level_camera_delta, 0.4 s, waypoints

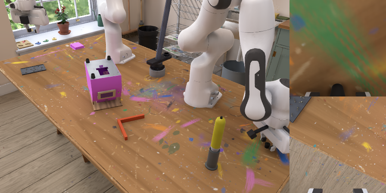R -584 407 1281, 0 100 -1, 96 0 -29, 36. L 508 711 758, 0 100 0, -23 0 97, 42. Camera 735, 0 54 84, 100 0 0

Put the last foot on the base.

R500500500 L500500500500500500458
